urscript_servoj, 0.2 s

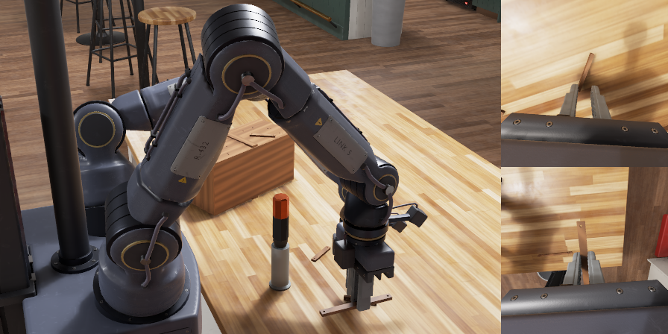R joints 10 20 -1 116 -29 43 10, 391 -295 971, 1 0 -100, -1 -100 0, 10. L joints -9 79 22 70 -48 52 -152, 515 -46 801, -6 -8 -100, -39 -91 9, 20. Torso joints 580. Base. Camera -103 -1123 1673, 31 84 -44, 94 -35 -1
servoj([0.1745, 0.3556, -0.0258, 2.0206, -0.4984, 0.7521, 0.1738]) # right
rq_move(231) # right
servoj([-0.1493, 1.3703, 0.3797, 1.2265, -0.8299, 0.9097, -2.6461]) # left
rq_move(209) # left
set_torso([0.580])
set_base([0.000, 0.000, 0.0000])

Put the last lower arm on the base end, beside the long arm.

rq_move(255) # right
servoj([-0.1825, 1.3763, 0.3549, 1.2589, -0.9190, 0.8931, -2.7539]) # left
